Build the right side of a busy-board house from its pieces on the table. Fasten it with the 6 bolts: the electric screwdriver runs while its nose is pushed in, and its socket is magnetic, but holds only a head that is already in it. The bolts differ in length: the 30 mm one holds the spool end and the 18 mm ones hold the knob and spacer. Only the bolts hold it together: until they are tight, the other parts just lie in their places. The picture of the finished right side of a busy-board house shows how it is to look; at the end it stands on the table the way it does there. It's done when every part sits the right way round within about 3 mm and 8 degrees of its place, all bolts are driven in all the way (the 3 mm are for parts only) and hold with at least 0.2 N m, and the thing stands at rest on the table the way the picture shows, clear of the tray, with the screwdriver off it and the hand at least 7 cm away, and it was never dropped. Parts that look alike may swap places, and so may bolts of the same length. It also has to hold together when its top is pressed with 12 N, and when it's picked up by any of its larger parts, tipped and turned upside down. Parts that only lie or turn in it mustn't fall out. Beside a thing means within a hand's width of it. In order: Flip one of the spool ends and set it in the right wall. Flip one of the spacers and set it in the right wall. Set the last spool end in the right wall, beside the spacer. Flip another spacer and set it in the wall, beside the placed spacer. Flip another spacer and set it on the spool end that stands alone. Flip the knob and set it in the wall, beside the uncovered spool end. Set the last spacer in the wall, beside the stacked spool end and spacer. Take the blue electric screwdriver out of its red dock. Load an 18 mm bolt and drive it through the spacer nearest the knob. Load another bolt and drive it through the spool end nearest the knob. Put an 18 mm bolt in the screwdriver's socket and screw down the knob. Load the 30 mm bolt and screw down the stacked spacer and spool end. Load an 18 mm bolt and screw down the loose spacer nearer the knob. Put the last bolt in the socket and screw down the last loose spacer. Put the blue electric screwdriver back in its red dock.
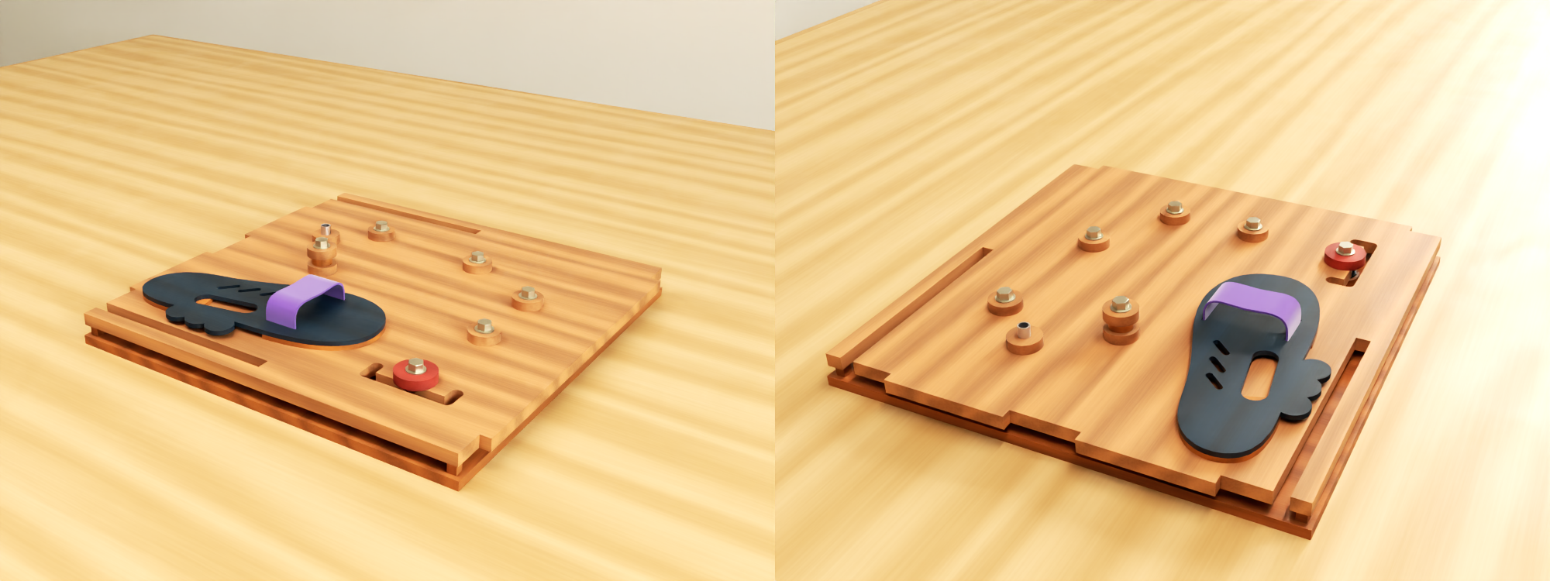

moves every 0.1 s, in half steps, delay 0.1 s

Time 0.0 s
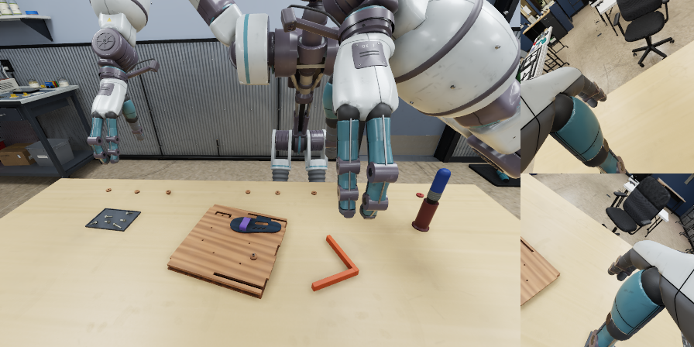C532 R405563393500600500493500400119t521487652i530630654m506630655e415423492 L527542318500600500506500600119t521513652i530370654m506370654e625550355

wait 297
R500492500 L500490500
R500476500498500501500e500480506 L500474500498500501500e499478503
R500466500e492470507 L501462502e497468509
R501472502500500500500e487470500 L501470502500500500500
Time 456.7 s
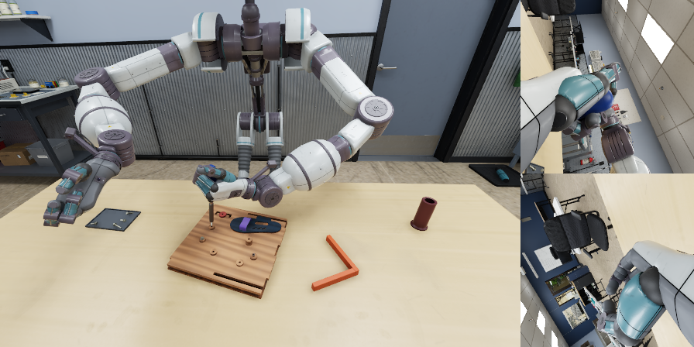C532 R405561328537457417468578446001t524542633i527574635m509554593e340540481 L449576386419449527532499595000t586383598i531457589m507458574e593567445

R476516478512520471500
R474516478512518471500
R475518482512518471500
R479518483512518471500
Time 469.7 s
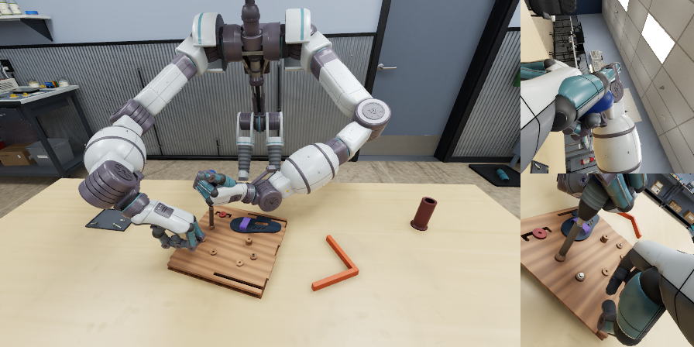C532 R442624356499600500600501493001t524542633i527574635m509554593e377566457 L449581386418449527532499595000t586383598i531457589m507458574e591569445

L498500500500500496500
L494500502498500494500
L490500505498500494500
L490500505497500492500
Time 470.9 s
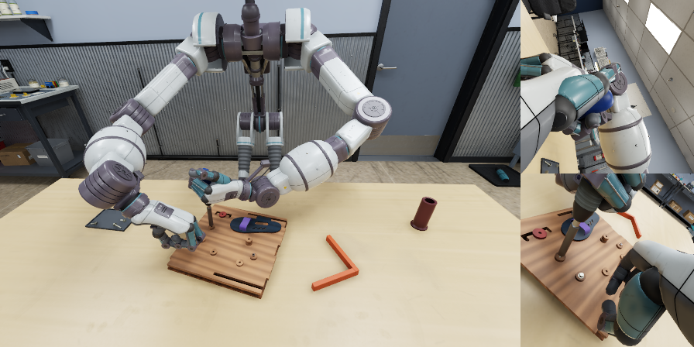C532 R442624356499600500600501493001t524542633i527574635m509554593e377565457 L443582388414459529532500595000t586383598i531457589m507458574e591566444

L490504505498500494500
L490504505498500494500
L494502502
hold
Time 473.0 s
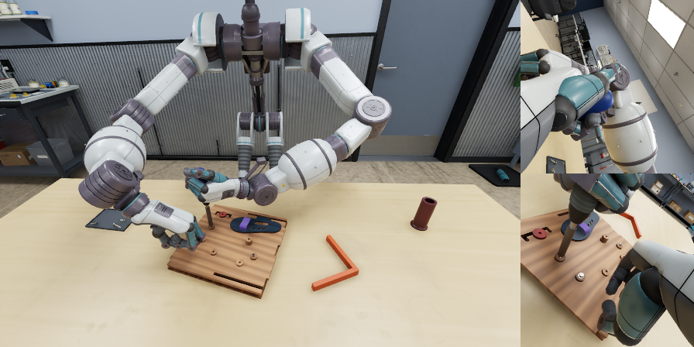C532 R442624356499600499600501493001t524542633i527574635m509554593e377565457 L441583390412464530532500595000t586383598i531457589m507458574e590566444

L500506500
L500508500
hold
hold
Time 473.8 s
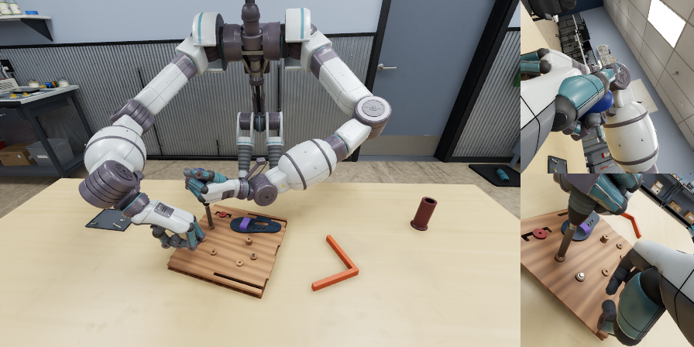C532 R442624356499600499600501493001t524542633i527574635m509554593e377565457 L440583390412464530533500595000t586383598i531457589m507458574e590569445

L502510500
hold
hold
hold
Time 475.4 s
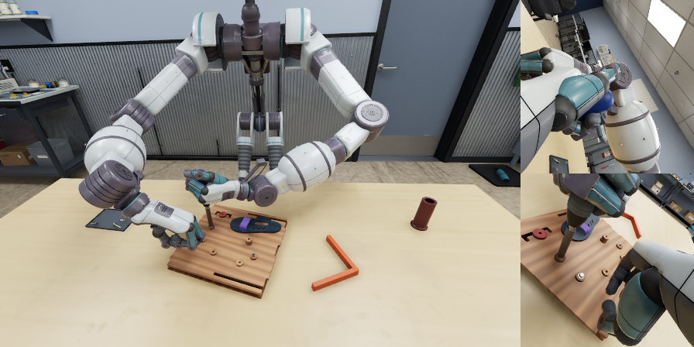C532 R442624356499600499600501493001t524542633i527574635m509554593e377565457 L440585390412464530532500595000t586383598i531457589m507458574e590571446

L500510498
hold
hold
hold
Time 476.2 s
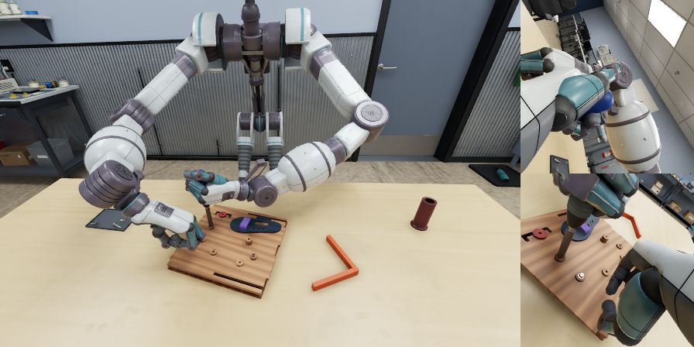C532 R442624356499600499600501493001t524542633i527574635m509554593e377565457 L440585390412464530532500595000t586383598i531457589m508458574e590571446

hold
hold
hold
L500510498
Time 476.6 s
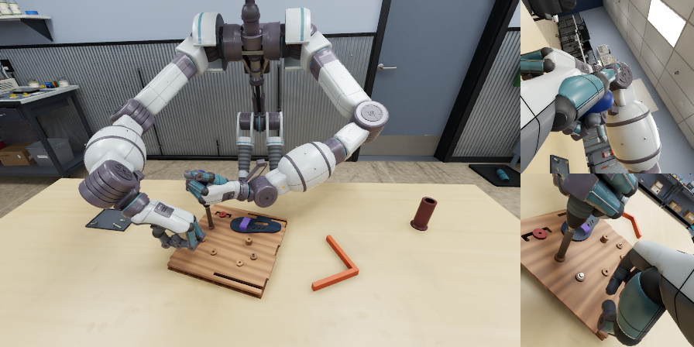C532 R442624356499600499600501493001t524542633i527574635m509554593e377565457 L440585390412464530532500595000t586383598i531457589m508458574e590571446

hold
hold
hold
hold
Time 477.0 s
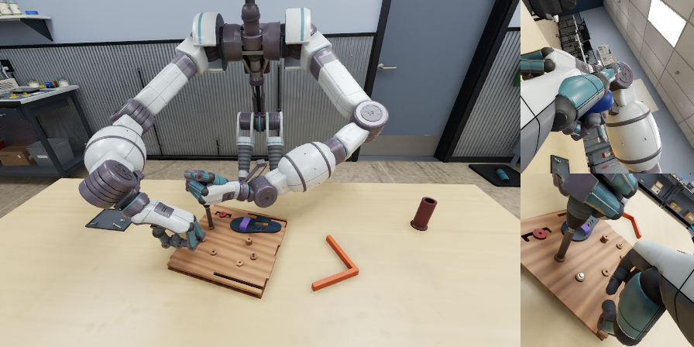C532 R442624356499600499600501493001t524542633i527574635m509554593e377565457 L440585390412464530532500595000t586383598i531457589m507458574e590571447

hold
hold
hold
L502510500
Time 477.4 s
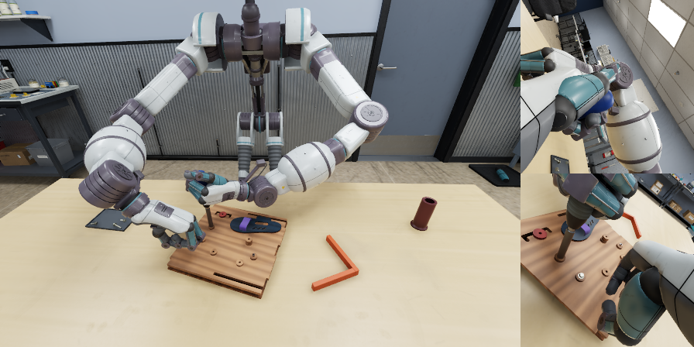C532 R442624356499600499600501493001t524542633i527574635m509554593e377565457 L440585390412464530532500595000t586383598i531457589m507458574e590571446

hold
L500510498
L500510498
hold
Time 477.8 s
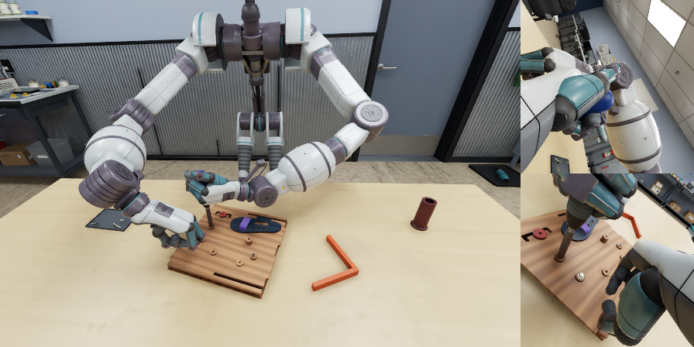C532 R442624356499600499600501493001t524542633i527574635m509554593e377565457 L440585390412465530532500595000t586383598i531457589m508458574e590571446

hold
hold
hold
hold
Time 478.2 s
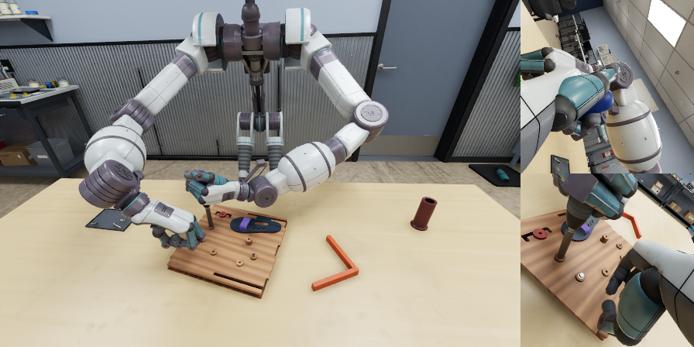C532 R442624356499600499600501493001t524542633i527574635m509554593e377565457 L440585390412465530532500595000t586383598i531457589m508458574e590571446

hold
hold
hold
hold
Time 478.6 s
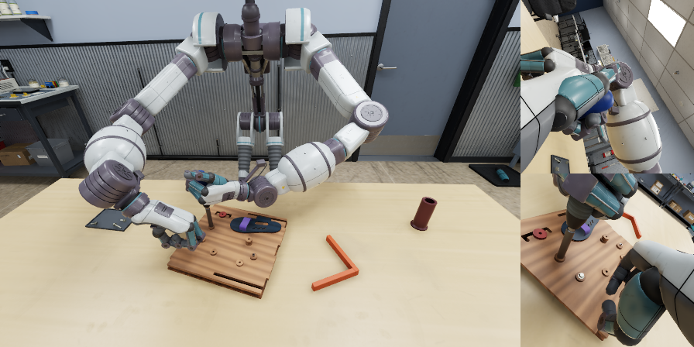C532 R442624356499600499600501493001t524542633i527574635m509554593e377565457 L440585390412465530532500595000t586383598i531457589m508458574e590571446

hold
hold
hold
hold
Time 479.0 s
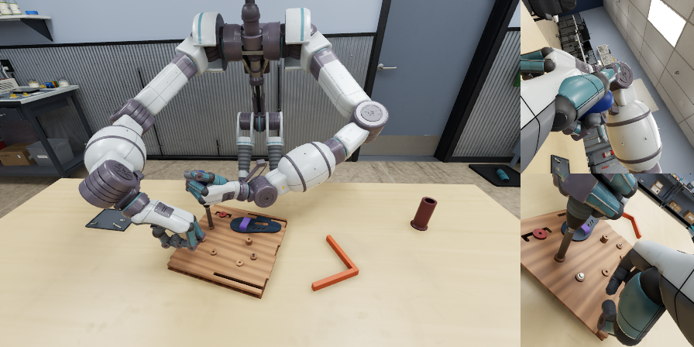C532 R442624356499600499600501493001t524542633i527574635m509554593e377565457 L440585390412465530532500595000t586383598i531457589m508458574e590571446

hold
hold
hold
hold
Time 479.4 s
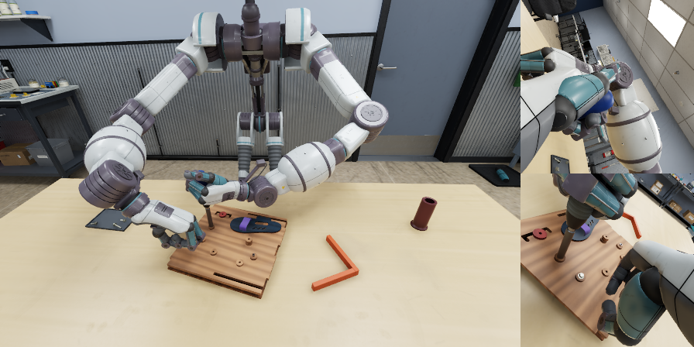C532 R442624356499600499600501493001t524542633i527574635m509554593e377565457 L440585390412465530532500595000t586383598i531457589m508458574e590571446

hold
hold
hold
hold
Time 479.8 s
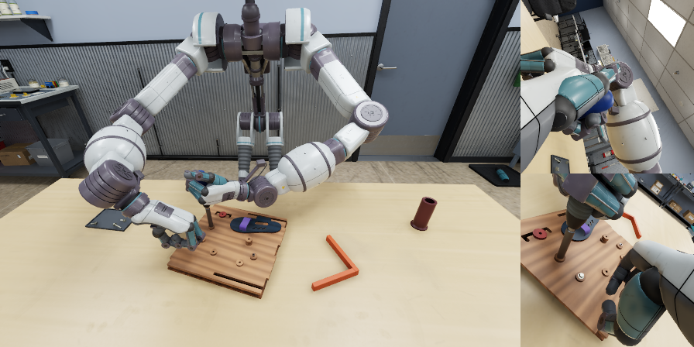C532 R442624356499600499600501493001t524542633i527574635m509554593e377565457 L440585390412465530532500595000t586383598i531457589m508458574e590571446

hold
hold
hold
hold
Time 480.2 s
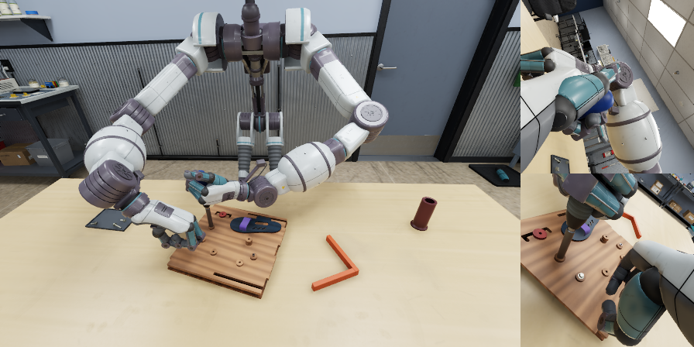C532 R442624356499600499600501493001t524542633i527574635m509554593e377565457 L440585390412465530532500595000t586383598i531457589m508458574e590571446

hold
hold
hold
hold
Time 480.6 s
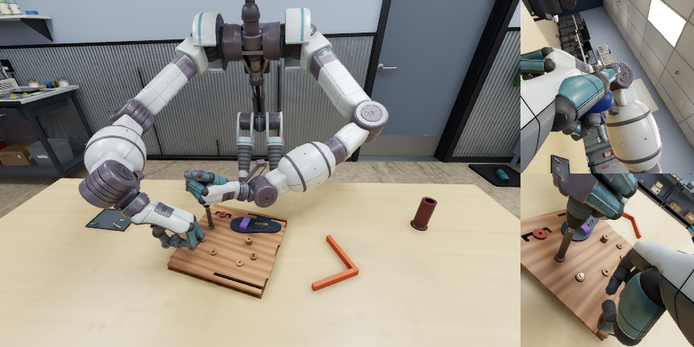C532 R442624356499600499600501493001t524542633i527574635m509554593e377565457 L440585390412465530532500595000t586383598i531457589m508458574e590571446

hold
hold
hold
hold
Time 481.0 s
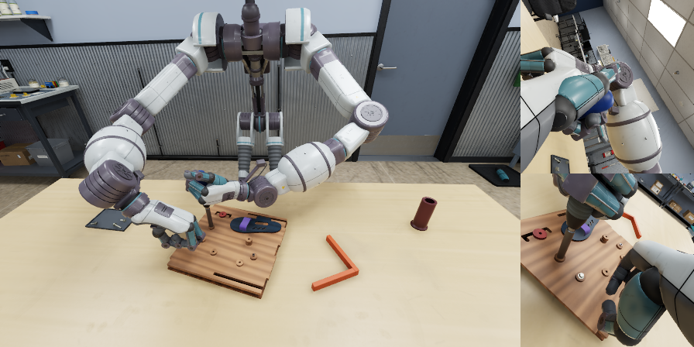C532 R442624356499600499600501493001t524542633i527574635m509554593e377565457 L440585390412465530532500595000t586383598i531457589m508458574e590571446

hold
hold
hold
hold
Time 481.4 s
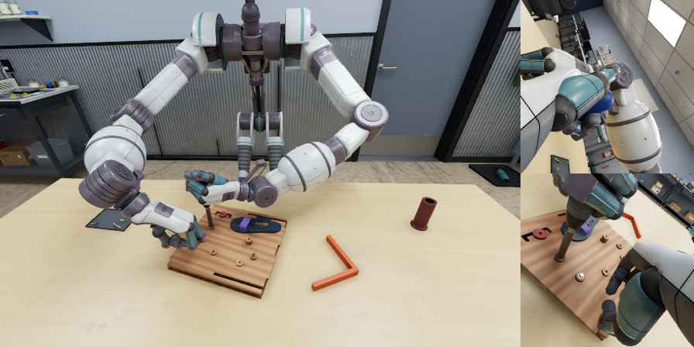C532 R442624356499600499600501493001t524542633i527574635m509554593e377565457 L440585390412465530532500595000t586383598i531457589m508458574e590571446

hold
hold
hold
hold
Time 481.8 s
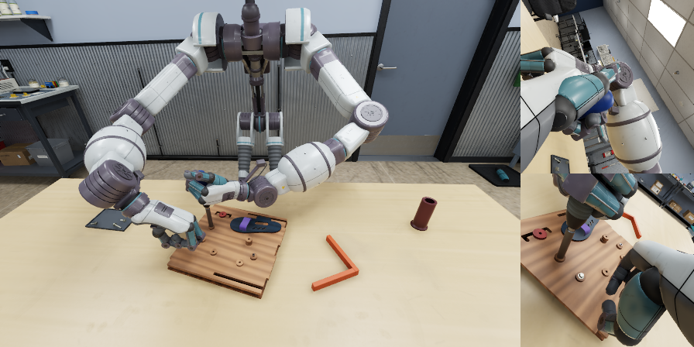C532 R442624356499600499600501493001t524542633i527574635m509554593e377565457 L440585390412465530532500595000t586383598i531457589m508458574e590571446

hold
hold
hold
hold
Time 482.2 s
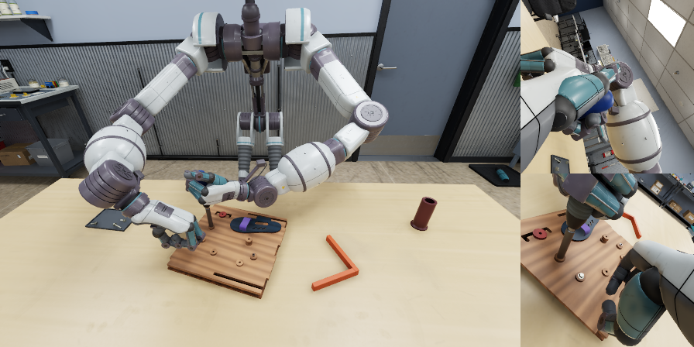C532 R442624356499600499600501493001t524542633i527574635m509554593e377565457 L440585390412465530532500595000t586383598i531457589m508458574e590571446

hold
hold
hold
hold
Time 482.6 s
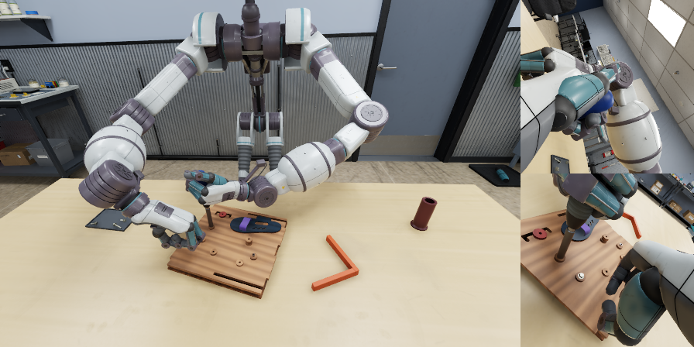C532 R442624356499600499600501493001t524542633i527574635m509554593e377565457 L440585390412465530532500595000t586383598i531457589m508458574e590571446

hold
hold
hold
hold
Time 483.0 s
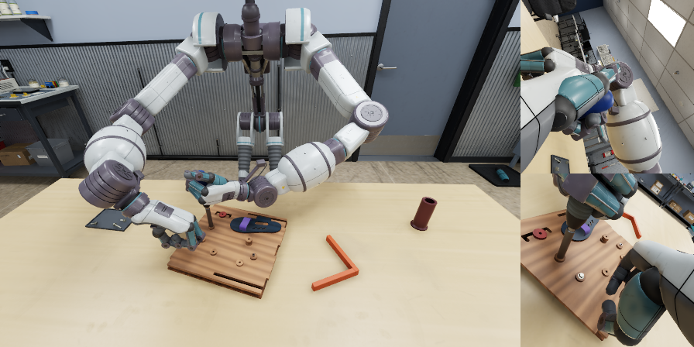C532 R442624356499600499600501493001t524542633i527574635m509554593e377565457 L440585390412465530532500595000t586383598i531457589m508458574e590571446

hold
hold
hold
hold
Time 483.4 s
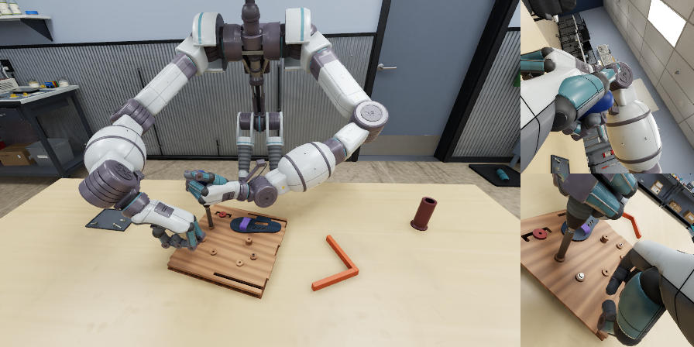C532 R442624356499600499600501493001t524542633i527574635m509554593e377565457 L440585390412465530532500595000t586383598i531457589m508458574e590571446

hold
hold
hold
hold
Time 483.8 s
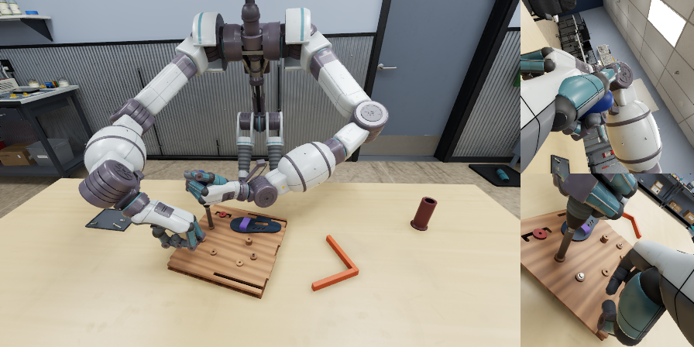C532 R442624356499600499600501493001t524542633i527574635m509554593e377565457 L440585390412465530532500595000t586383598i531457589m508458574e590571446

hold
hold
hold
hold
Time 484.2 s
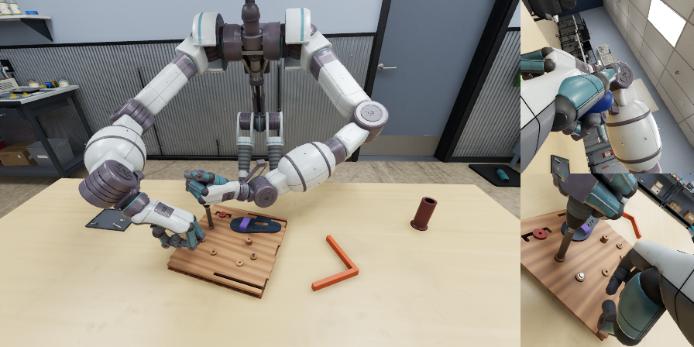C532 R442624356499600499600501493001t524542633i527574635m509554593e377565457 L440585390412465530532500595000t586383598i531457589m508458574e590571446

hold
hold
hold
hold
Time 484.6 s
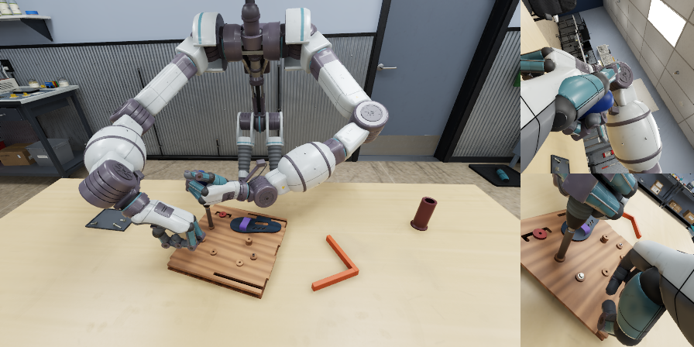C532 R442624356499600499600501493001t524542633i527574635m509554593e377565457 L440585390412465530532500595000t586383598i531457589m508458574e590571446

hold
hold
hold
hold
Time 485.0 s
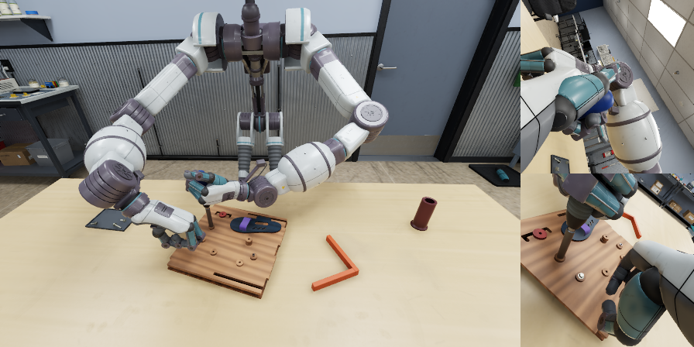C532 R442624356499600499600501493001t524542633i527574635m509554593e377565457 L440585390412465530532500595000t586383598i531457589m508458574e590571446

hold
hold
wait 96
R500494498 L502510498
R498478500 L504510498
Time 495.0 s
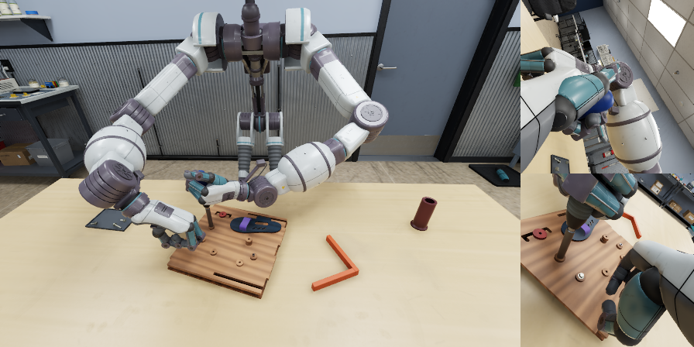C532 R442624356499600499600501493001t524542633i527574635m509554593e377565457 L440585390412465530533500595000t586383598i531457589m508458574e590571446

R482470505500506500500 L504500498
R449478518500518500500e444490536 L504474498
R422492528500528498500 L502448498
R406496535500532498500 L500428500i501500493
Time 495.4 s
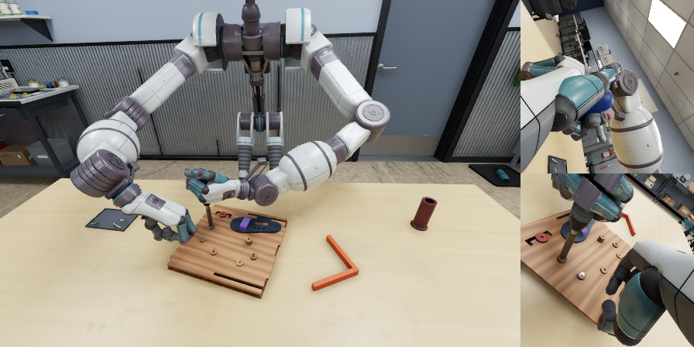C532 R433619359499600499598501481001t524542633i527574635m509554593e367563464 L441580389412463530532500595000t586383598i531457589m507458574e592570446

R405502539500534498500 L500432502
R404502537500536498500e423492576 L502446502
R404502535500536500500 L504454498500502502500
R404502535500536500500 L511448491499506510500
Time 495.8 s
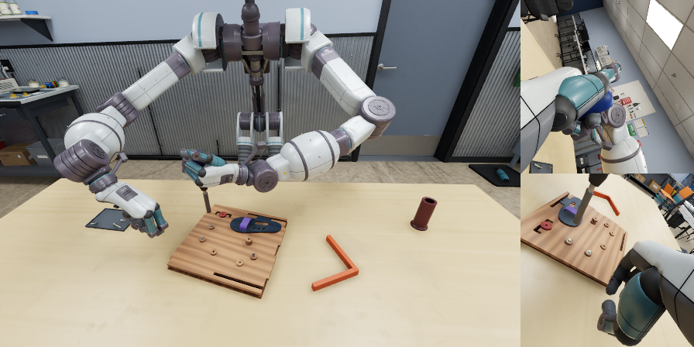C532 R412619367499600499590501456001t524542633i527574635m509554593e350562481 L441567389413462530533499594000t586383598i531458589m507459574e595566446

R404500537500534500500 L519438489497510518500e498466478
R403500539500534500500 L525440488498512524500
R404498537500536498500 L527438486498514528500
R404500537500536498500e451468574 L527438486498516528500
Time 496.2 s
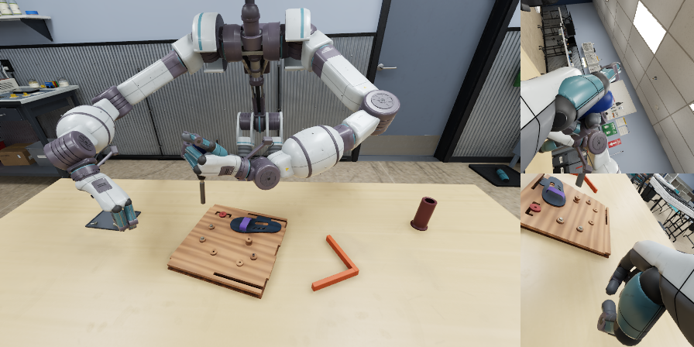C532 R391619375499600500575500434001t524542633i527574635m509554593e338558498 L447553387423448538540507591000t586383598i531458589m507459574e594560442

R404502537500534500500 L527438486498516528500
R407502539500534500500 L527436488498514528500i500500493
R407502539500534500500 L525440490498514528500e479492483
R404498537500536500500 L521444488498514526500
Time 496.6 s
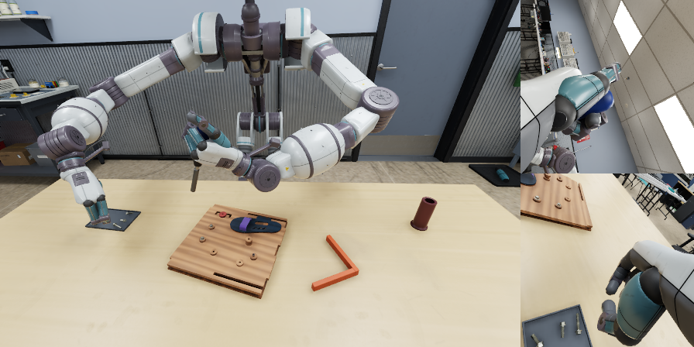C532 R370619383500600500555500416001t524542633i527574635m509554593e329550513 L454539384440434546547517586000t586383598i531458589m507459574e590557439

R402502537500536500500 L517454489498510522500
R404504537500534500500e472452556 L513464491499508516500
R414514534500530500500 L510478495501506512500
R438542525500522502500
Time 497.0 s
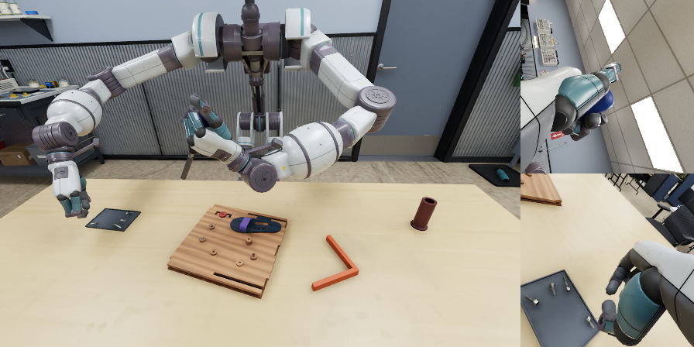C532 R349620391500600500532500405001t524542633i527574635m509554593e323541525 L457531383452428550550524583000t586383598i531458589m507459573e587557437

R467564514500512502500
R486556505
R496536498
R502516500 L500498502498500500500
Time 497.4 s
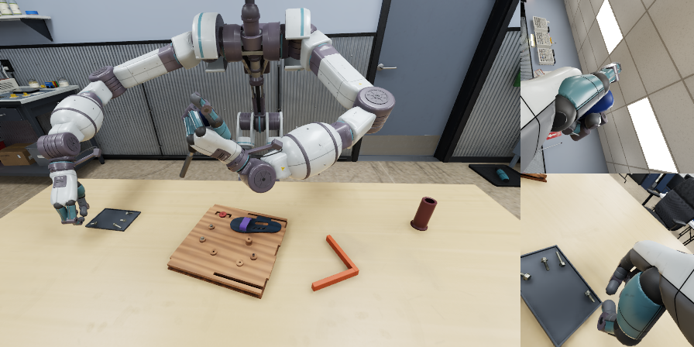C532 R345631393499600500527500404001t524542633i527574635m509554593e324544525 L457531382453427550550524583000t586383598i531458589m507459573e587557437

R502504500
R500498500500502500500
L500498500
hold
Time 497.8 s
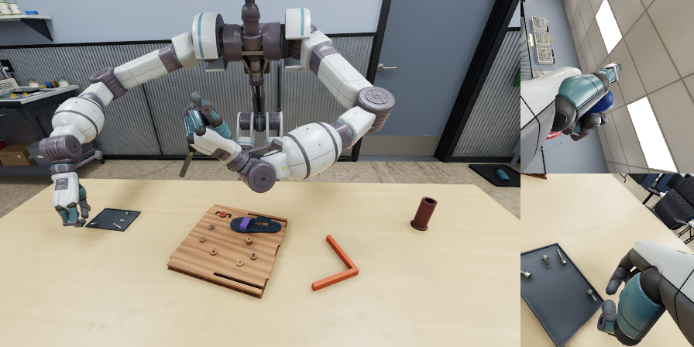C532 R345631393499600500526500403001t524542633i527574635m509554593e324545525 L458531383453427550550525583000t586383598i531458589m507459573e586557437

hold
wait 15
R502502502
R506502502
R510504501
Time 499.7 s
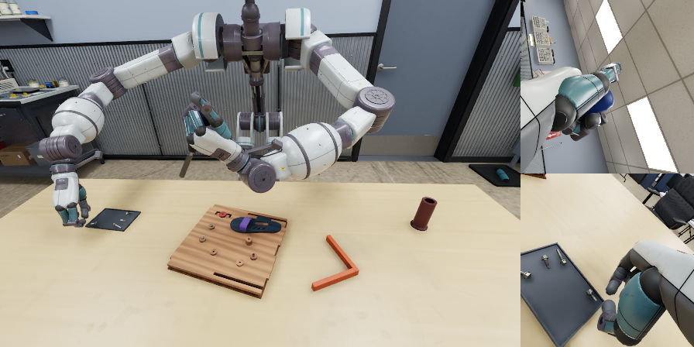C532 R345632393499600500526500403001t524542633i527574635m509554593e324545525 L458531382453427550550525583000t586383598i531458589m507459573e586557437

R512504501
R510504503
R510504503
R510506503500498500500
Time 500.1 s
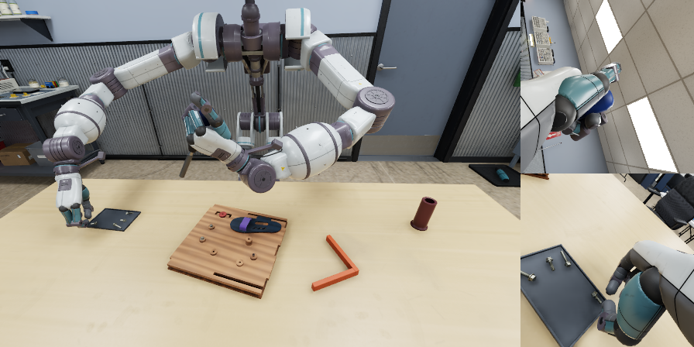C532 R348632393499600500526500403001t524542633i527574635m509554593e324545525 L458531382453427550550525583000t586383598i531458589m507459573e586557437

R508508501
R504508500
R502508500
R500506502
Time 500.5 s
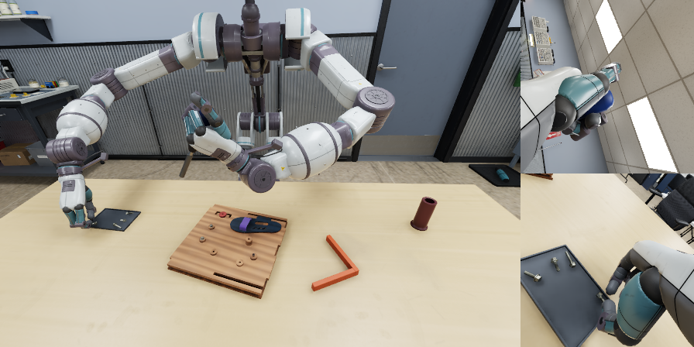C532 R349634393499600500527500404001t524542633i527574635m509554593e324546525 L458531382453427550550525583000t586383598i531458589m507459573e586557437

R500506502
R500506502
R500506500
R500502500
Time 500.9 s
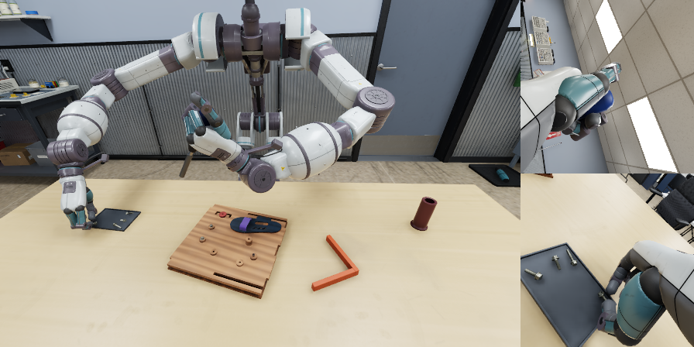C532 R349635394499600500527500404001t524542633i527574635m509554593e324547525 L458531382453427550550525583000t586383598i531458589m507459573e586557437

hold
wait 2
Rt500504500i500498500
Rt500506500i500495500
hold
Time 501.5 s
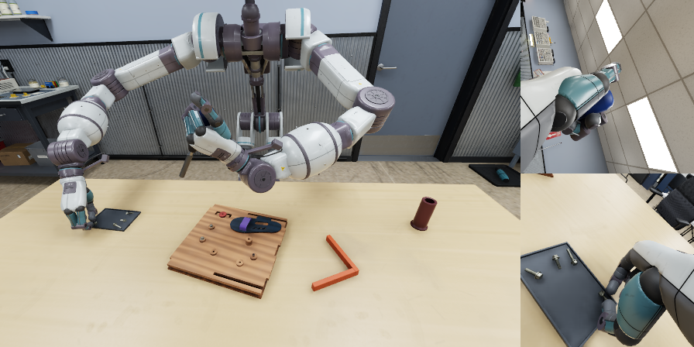C532 R349636394499600500527500404000t524544633i527573635m509554593e324547525 L458531382453427550550525583000t586383598i531458589m507459573e586557437

Rt500504500i500495500
Rt500503500i500495500
Rt500503500
R502500502t500501499i500498499
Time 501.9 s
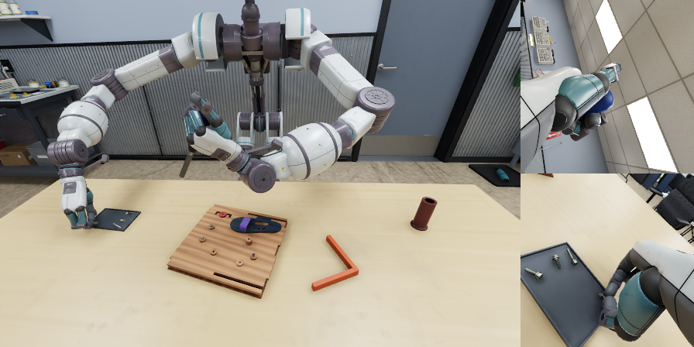C532 R349636394499600500527500404000t524549633i527567636m509554593e324547525 L458531382453427550550525583000t586383598i531458589m507459573e586557437

R510500505t501503498i501497498m500500496
R517500509i501496498
R517498513m500500496
R517498513t500503499m500500496
